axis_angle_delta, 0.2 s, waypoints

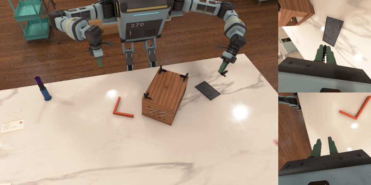R 440 -352 239, 0 0 -100, 99 15 0, 23. L 577 400 147, 38 -49 -78, -28 75 -60, 12. Base. Camera 1421 -304 1082, -63 13 -76, 20 98 -1

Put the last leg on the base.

right position: 0.0 0.0 0.0
left position: 2.4 -4.4 1.7; rotation: -0.56 0.31 0.77 15.0; gripper: 0.8
base: 0.0 0.0 0.0
